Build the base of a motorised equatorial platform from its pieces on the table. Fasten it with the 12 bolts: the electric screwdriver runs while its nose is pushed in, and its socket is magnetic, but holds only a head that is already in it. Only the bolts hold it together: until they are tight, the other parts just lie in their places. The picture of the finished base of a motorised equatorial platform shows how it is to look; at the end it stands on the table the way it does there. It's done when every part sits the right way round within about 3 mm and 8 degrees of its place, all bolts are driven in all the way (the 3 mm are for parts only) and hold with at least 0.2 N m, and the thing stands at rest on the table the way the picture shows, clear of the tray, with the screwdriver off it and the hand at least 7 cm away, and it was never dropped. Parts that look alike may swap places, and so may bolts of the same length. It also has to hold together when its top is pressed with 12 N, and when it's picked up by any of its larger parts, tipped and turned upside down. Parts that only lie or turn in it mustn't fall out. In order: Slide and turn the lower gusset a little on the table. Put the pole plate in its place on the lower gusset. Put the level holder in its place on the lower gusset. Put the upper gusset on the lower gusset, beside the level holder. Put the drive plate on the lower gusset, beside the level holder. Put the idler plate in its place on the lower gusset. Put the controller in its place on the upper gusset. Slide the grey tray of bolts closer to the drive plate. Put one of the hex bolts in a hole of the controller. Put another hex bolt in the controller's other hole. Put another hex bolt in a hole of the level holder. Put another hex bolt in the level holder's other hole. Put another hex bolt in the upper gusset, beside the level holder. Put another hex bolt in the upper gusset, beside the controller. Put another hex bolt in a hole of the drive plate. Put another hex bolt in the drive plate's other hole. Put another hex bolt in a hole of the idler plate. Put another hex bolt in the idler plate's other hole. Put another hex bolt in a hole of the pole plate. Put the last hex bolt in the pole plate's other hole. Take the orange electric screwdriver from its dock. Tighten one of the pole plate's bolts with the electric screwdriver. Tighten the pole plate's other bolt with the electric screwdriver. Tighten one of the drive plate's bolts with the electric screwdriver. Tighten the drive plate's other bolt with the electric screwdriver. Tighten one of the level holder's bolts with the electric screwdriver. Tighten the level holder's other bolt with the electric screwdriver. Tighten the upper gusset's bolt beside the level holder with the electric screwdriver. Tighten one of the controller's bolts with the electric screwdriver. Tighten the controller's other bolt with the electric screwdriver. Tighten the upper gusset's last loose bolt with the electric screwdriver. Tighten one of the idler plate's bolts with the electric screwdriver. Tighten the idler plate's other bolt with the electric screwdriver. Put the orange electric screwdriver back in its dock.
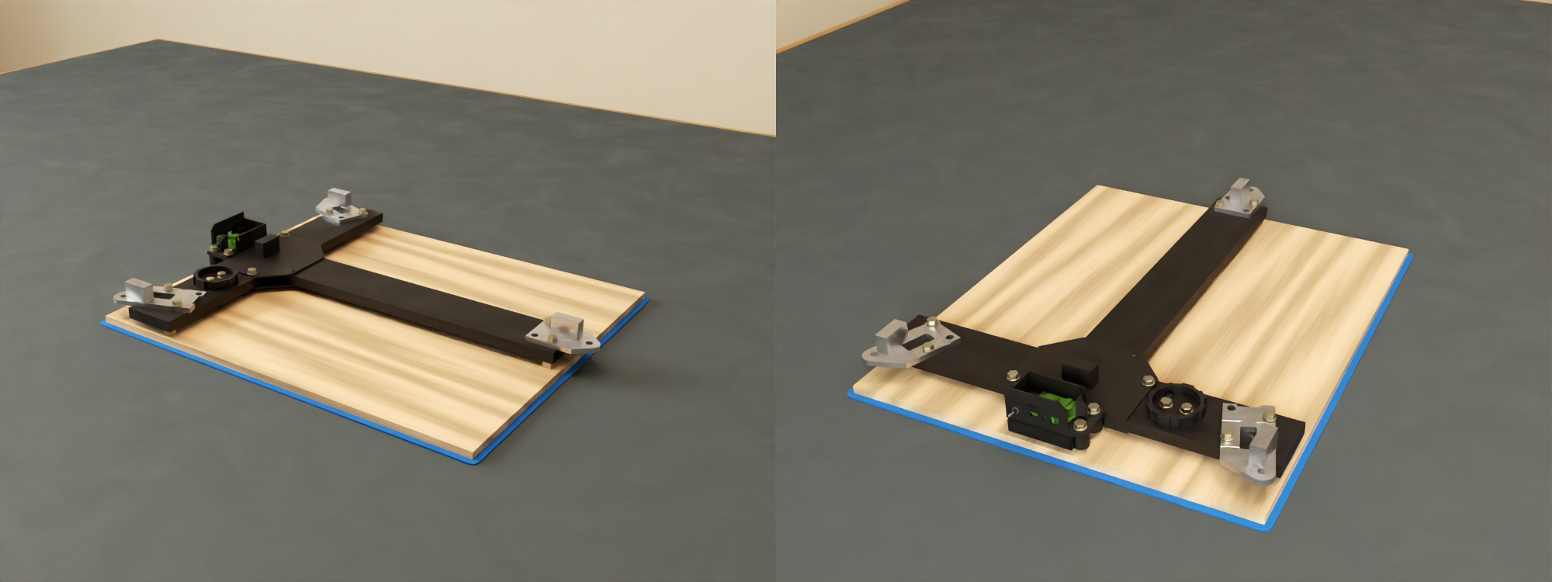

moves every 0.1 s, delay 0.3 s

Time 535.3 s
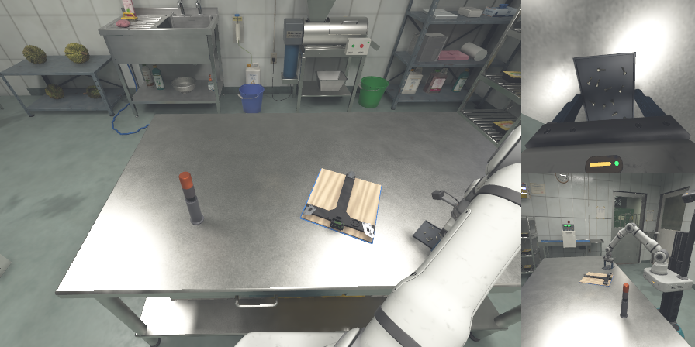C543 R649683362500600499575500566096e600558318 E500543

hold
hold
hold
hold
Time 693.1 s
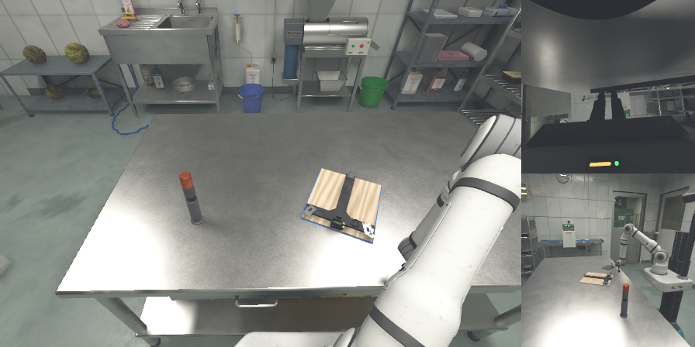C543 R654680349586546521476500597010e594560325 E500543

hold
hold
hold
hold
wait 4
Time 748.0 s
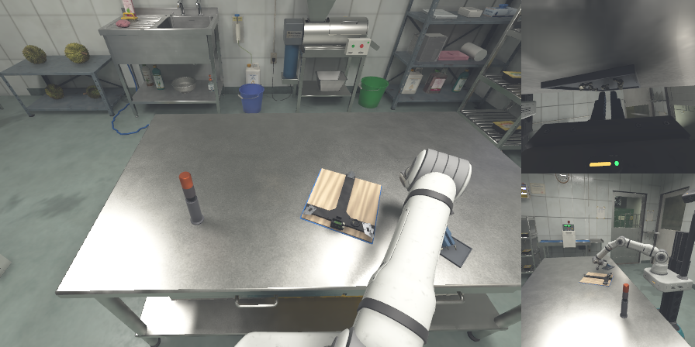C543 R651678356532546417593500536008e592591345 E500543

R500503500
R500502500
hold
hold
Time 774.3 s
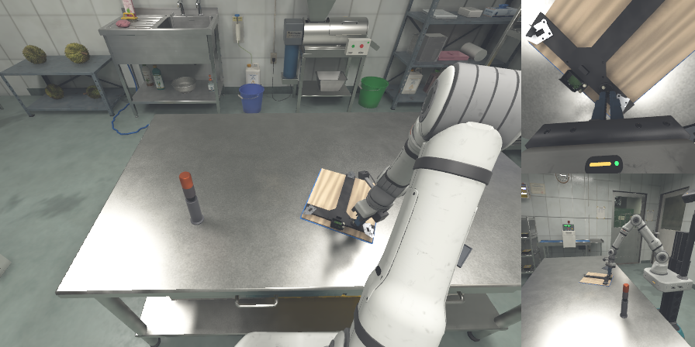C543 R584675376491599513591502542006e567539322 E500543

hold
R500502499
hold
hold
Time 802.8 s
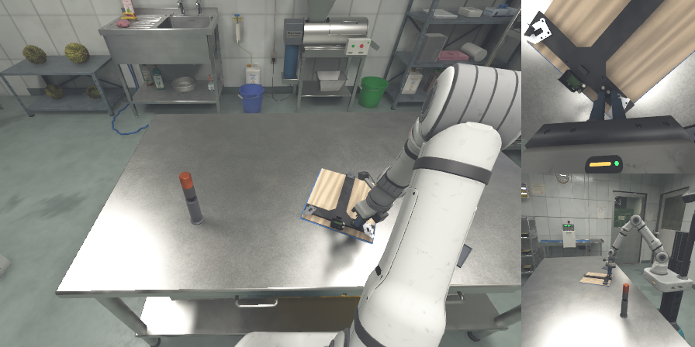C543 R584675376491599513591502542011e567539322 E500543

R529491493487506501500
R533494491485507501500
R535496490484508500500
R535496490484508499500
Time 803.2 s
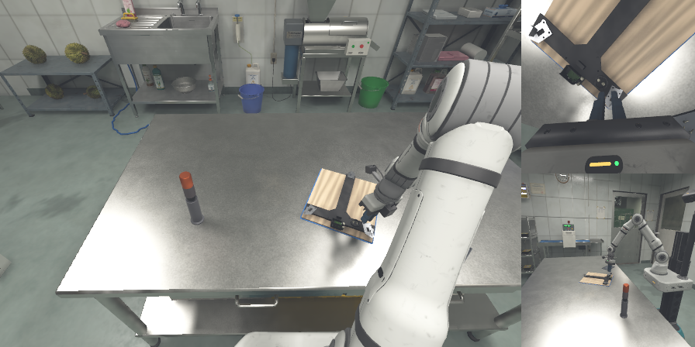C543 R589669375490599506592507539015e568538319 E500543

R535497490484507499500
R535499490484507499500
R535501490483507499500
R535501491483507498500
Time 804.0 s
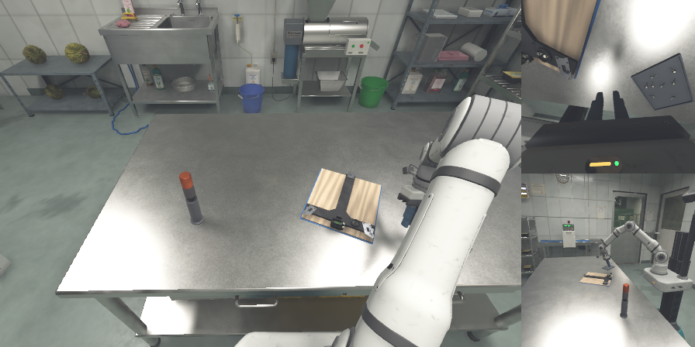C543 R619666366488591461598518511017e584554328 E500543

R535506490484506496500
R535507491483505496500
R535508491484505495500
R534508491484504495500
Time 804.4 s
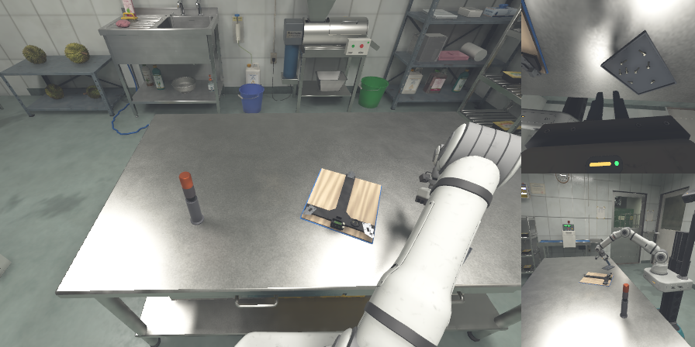C543 R635668362487580442599514498017e594570334 E500543

R529509492486503495500
R522512494490502496500
R513511496494501498500
R506510498497501499500
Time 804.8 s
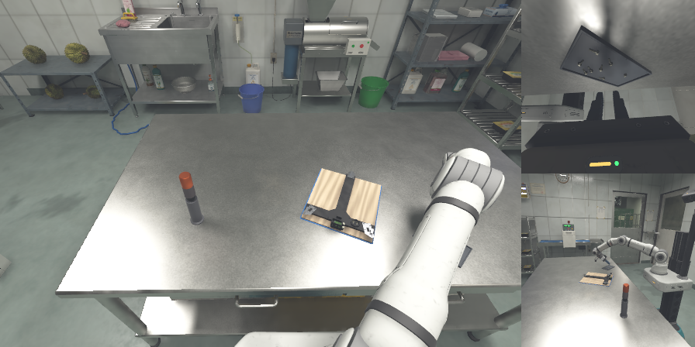C543 R651671358487565425599506487017e603593338 E500543

R502507500
hold
hold
hold
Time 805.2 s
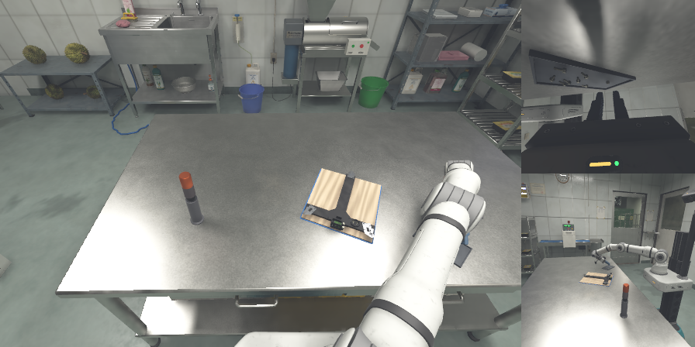C543 R657675356486557419599501484017e606610338 E500543

hold
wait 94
R500501499500499500500
R500503499500498500493
R500504500500498500500
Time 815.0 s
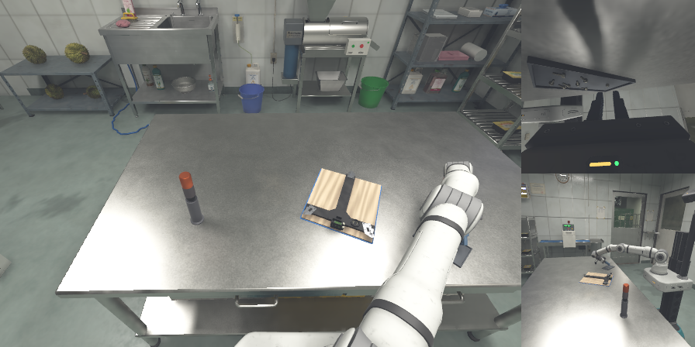C543 R657676356487557419599500484017e606611338 E500543

R500505500500498500500
R500506500500498500500
R500505499
R500504499
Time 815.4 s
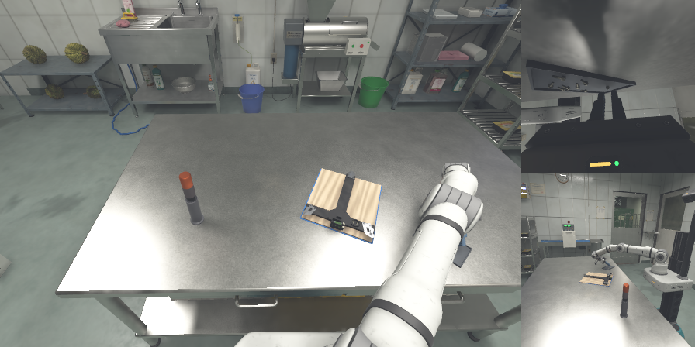C543 R657678356489557418599500486010e606611339 E500543

R500503499
R500503500
hold
hold
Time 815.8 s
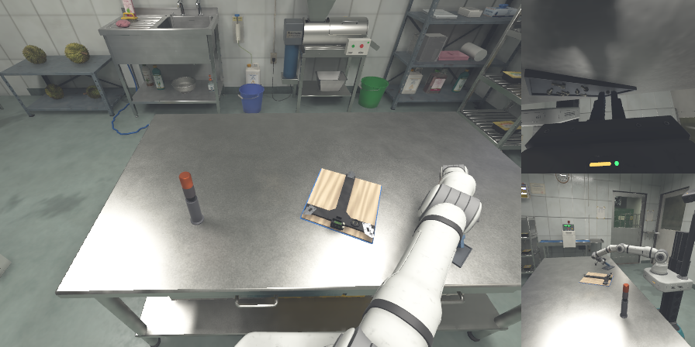C543 R657680356490557418599500488010e605611339 E500543

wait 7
R500502499500500500497
hold
hold
hold
R500502500500500500497
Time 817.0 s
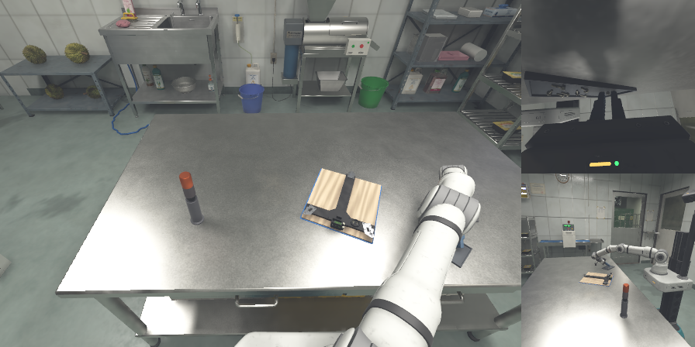C543 R657680356490556418599500488010e605612339 E500543

hold
hold
hold
hold
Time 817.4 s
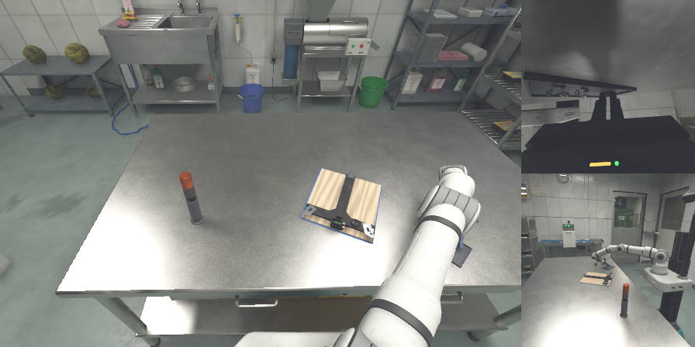C543 R657680356490556418599500488006e605612339 E500543

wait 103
R500501500
R500497500
R500492500501500500500
R497486501502502499500
R492483502503504497500
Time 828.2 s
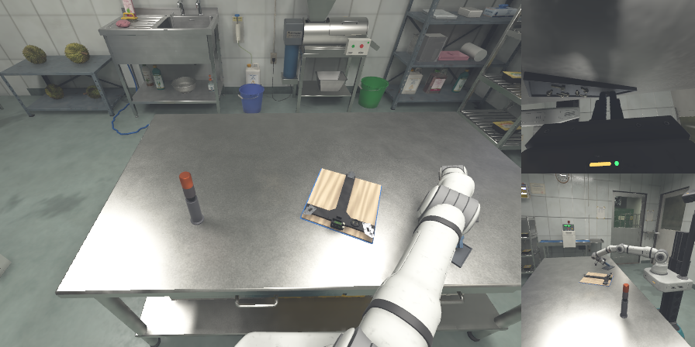C543 R657680356490556418599500488006e605612339 E500543

R485485506505507494500
R479489508507510492500
R476492509508511490500
R475493509508512490500
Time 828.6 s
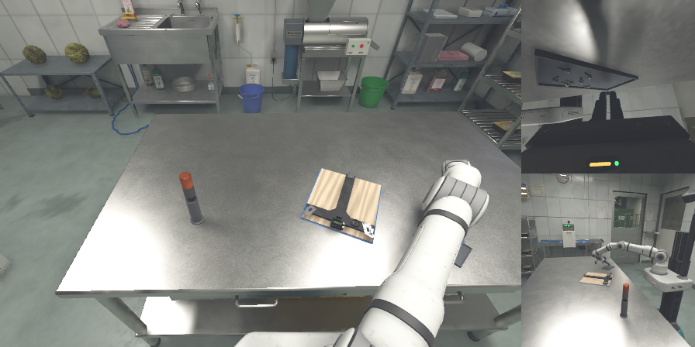C543 R655674356488559420599497484006e605605339 E500543

R473494509509512490500
R473495509509512490500
R473494509509513490500
R474495509509513490500
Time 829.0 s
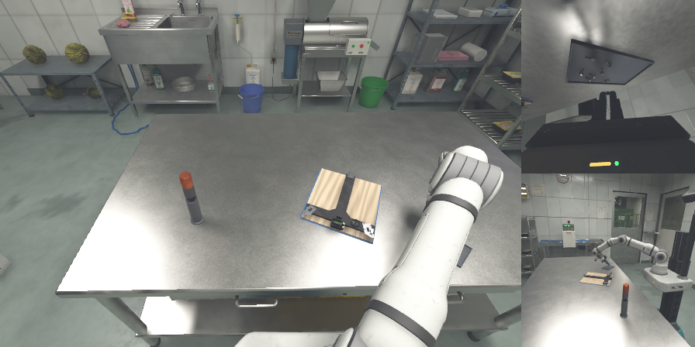C543 R643671361485572432592485464006e599584337 E500543

R474495509509512490500
R474495509509512490500
R474496509508512490500
R474496509508512490500
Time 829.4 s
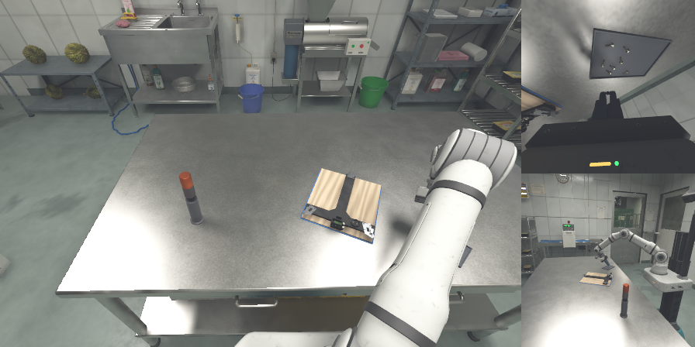C543 R632669364485581443582478447006e594572335 E500543

R474497509509512490500
R474497509509512490500
R474498509509512490500
R474499509509512490500
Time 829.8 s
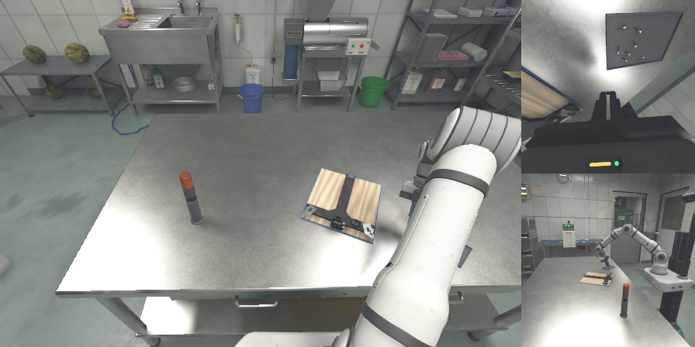C543 R621667368490589456567473430006e586560332 E500543

R474500508508513490500
R474501509508512490500
R474501509509512490500
R474501509509512490500
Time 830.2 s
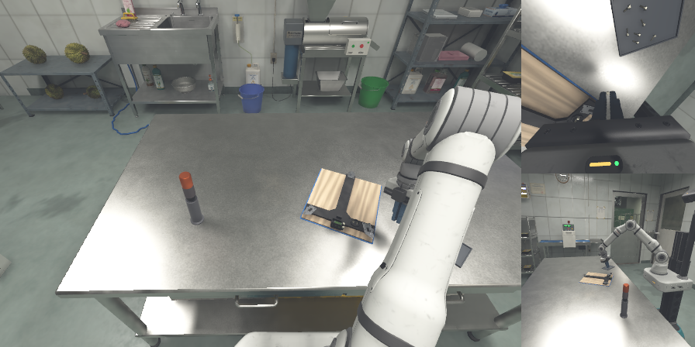C543 R608667372499596471545475415006e574548329 E500543

R474501509509512490500
R474502509508512490500
R474502509508512490500
R475503509508512490500
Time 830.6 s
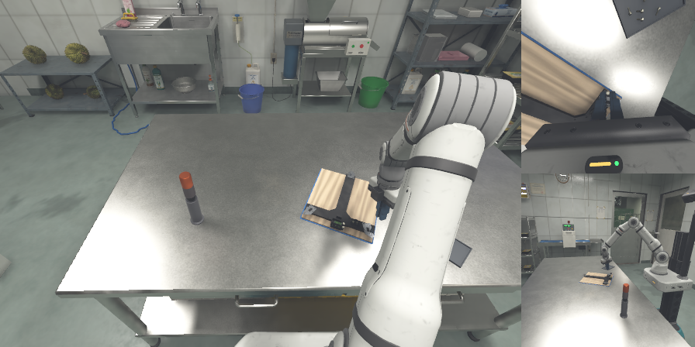C543 R598667376508598482528480406006e567544327 E500543

R476503509508511491500
R476503508508510491500
R479505506507510492500
R482507506506509493500
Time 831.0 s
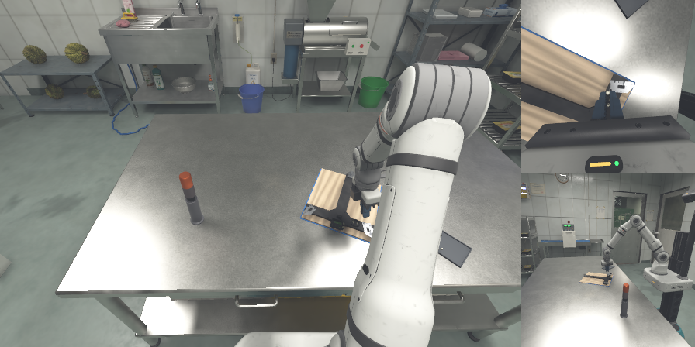C543 R586669379521597491508489401006e558541327 E500543

R488510504504506495500
R493511502502503498500
R497510500501501499500
R500507500
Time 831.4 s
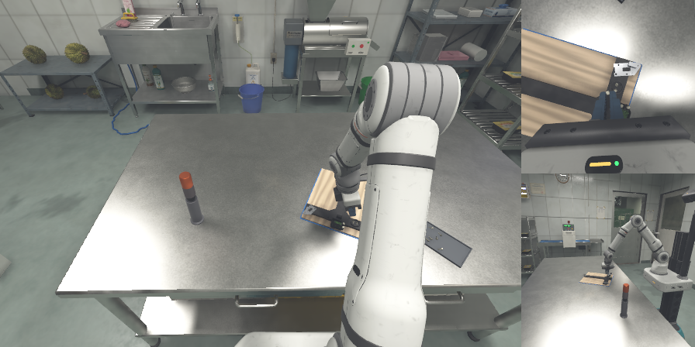C543 R578671382532595496494498400006e550541329 E500543

R500503500
hold
hold
hold
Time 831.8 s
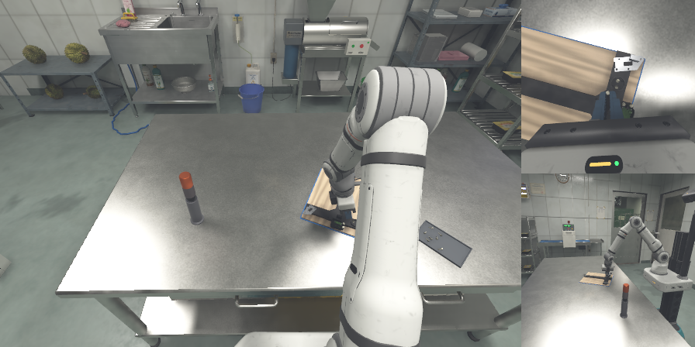C543 R577675383533594497492500400006e549543332 E500543

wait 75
R500501500
R500502500
R500503500
hold
R500502500
R500502500
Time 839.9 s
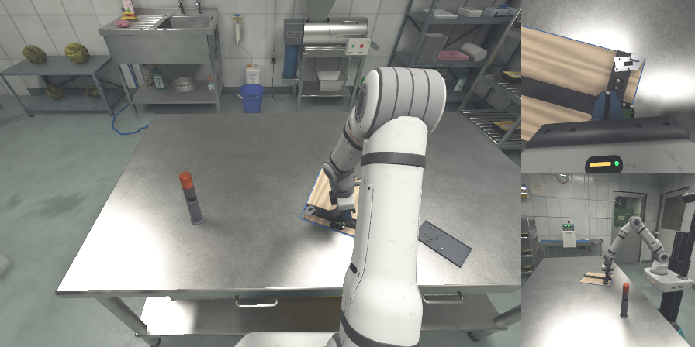C543 R577676383533594497492500400006e549544332 E500543

R500502500
hold
hold
R500500500
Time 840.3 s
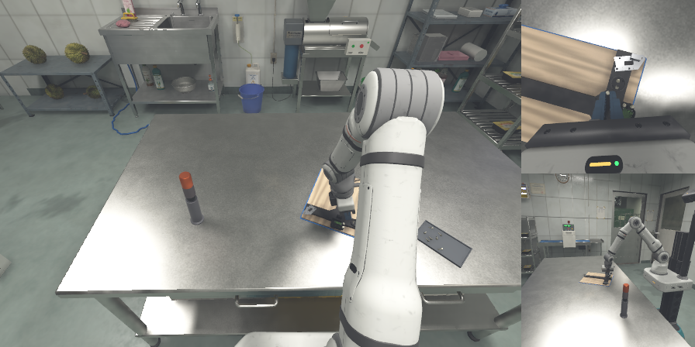C543 R577677383533594497492500400006e549544333 E500543

hold
hold
hold
hold
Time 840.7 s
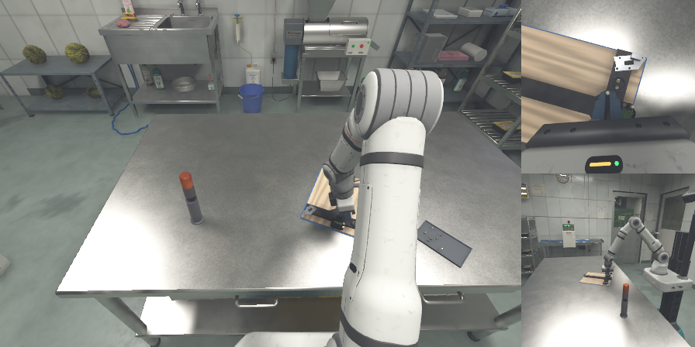C543 R576677383533594497492500400006e549544333 E500543

hold
hold
hold
hold
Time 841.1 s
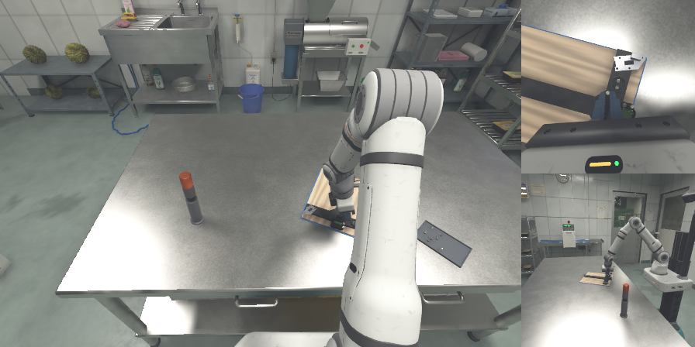C543 R576677383533594497492500400006e549544333 E500543

hold
hold
hold
hold
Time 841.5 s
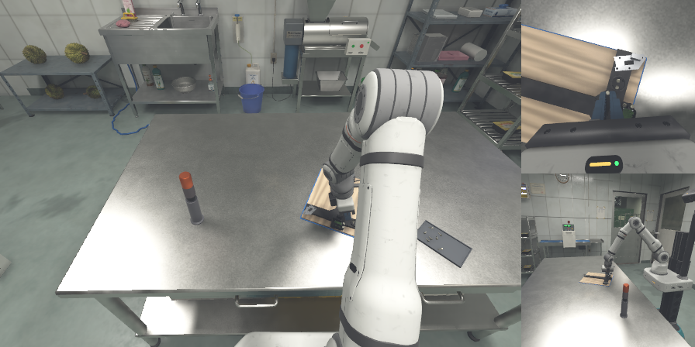C543 R576677383533594497492500400006e549544333 E500543

hold
hold
hold
hold
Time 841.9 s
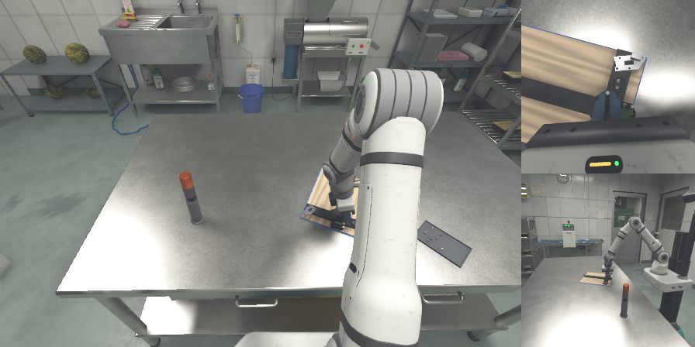C543 R576677383533594497492500400006e549544333 E500543

hold
hold
hold
hold
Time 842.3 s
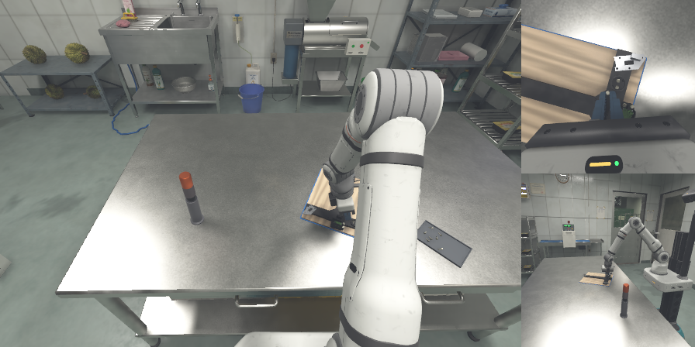C543 R576677383533594497492500400006e549544333 E500543

hold
hold
hold
hold
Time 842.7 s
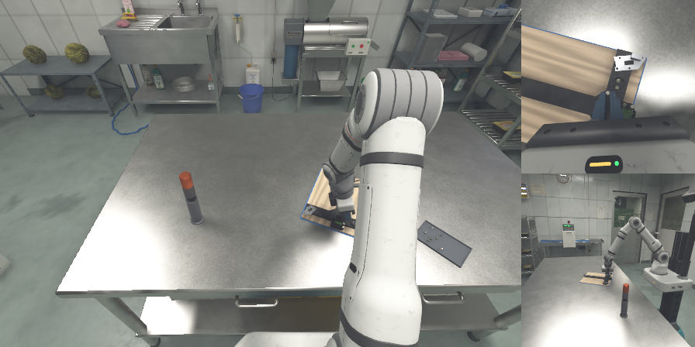C543 R576677383533594497492500400006e549544333 E500543

hold
hold
hold
hold
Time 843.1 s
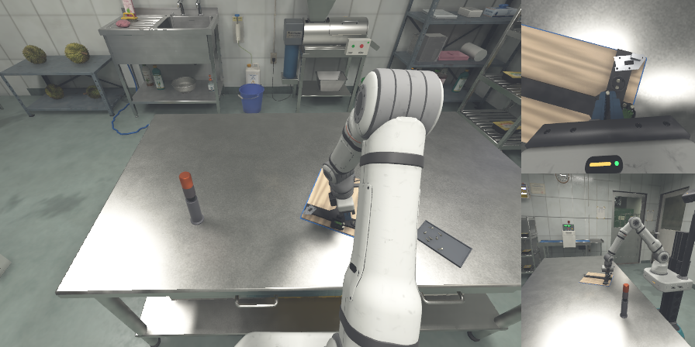C543 R576677383533594497492500400006e549544333 E500543

hold
hold
hold
hold
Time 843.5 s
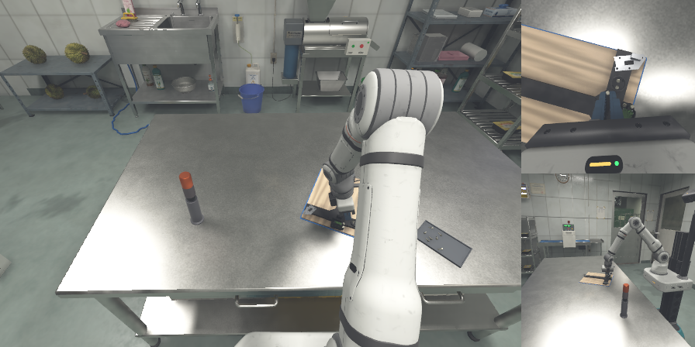C543 R576677383533594497492500400006e549544333 E500543

hold
hold
hold
hold
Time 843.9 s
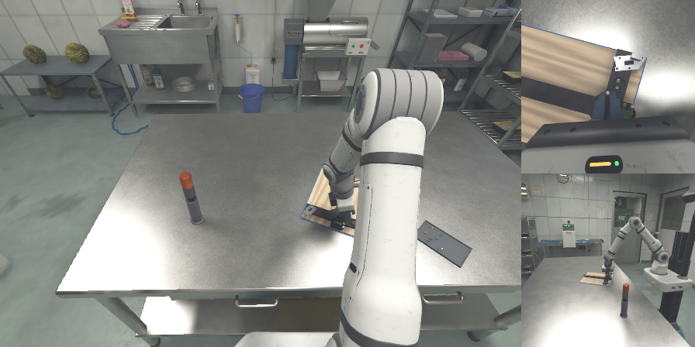C543 R576677383533594497492500400006e549544333 E500543

hold
hold
hold
hold
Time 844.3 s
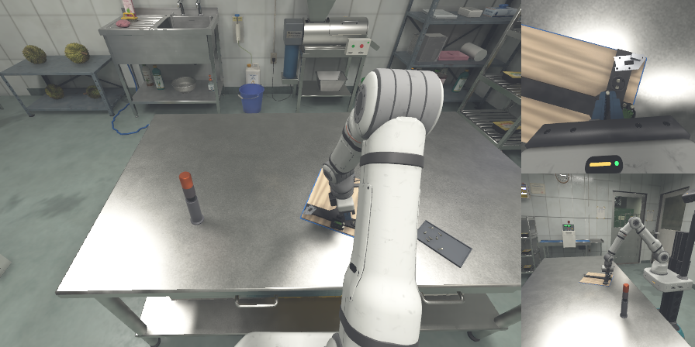C543 R576677383533594497492500400006e549544333 E500543

hold
R500500499500500500505
hold
hold
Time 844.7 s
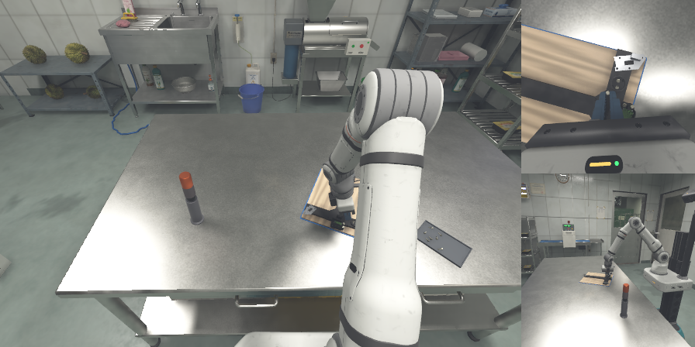C543 R576677383533594497492500400006e549544333 E500543

hold
hold
hold
hold
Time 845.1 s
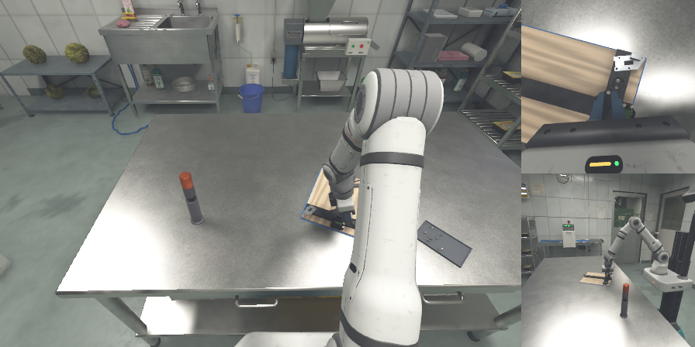C543 R576677382533594497492500400011e549544333 E500543

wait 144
R500498500
R500494500
R502488500500501501500
R504483500501501502500
R510482499502501505506
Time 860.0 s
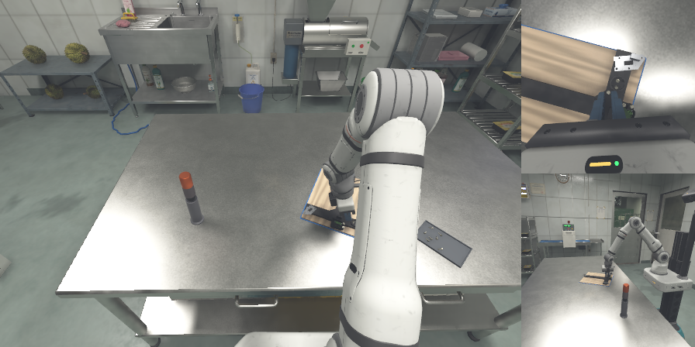C543 R576676382533594497492500400011e549544332 E500543

R519485498503502510500
R526490497503503513500
R529493497504504515500
R529495497505504515500
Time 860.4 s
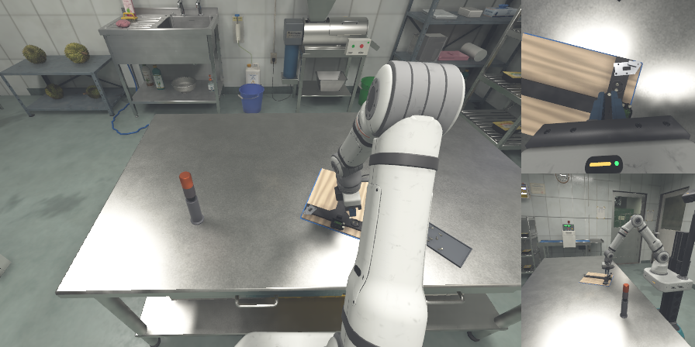C543 R581669382525597499490502401017e553539327 E500543

R531496496505504516500
R532497496504505517500
R533498497505505517500
R534499497505504517500
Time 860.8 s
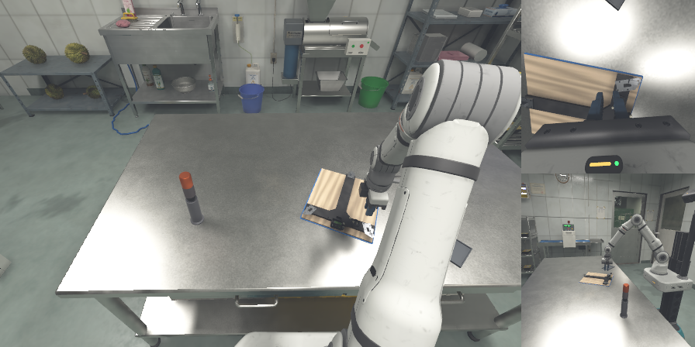C543 R592667381505600504484505401017e562538323 E500543

R534500496505504518500
R534501496505505518500
R534502496505505518500
R534503496505504517500
